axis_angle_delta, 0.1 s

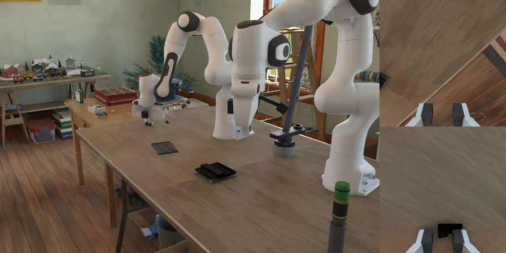R 322 -752 16, 0 0 -100, -57 82 0, 22. L 558 390 321, 0 0 -100, 74 67 1, 22. Camera 1202 1146 635, -50 -82 -30, -85 52 -2

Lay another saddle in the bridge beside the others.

right position: 0.0 0.0 0.0; rotation: -0.04 -0.04 1.00 0.2; gripper: 0.7
left position: 0.0 0.0 0.0
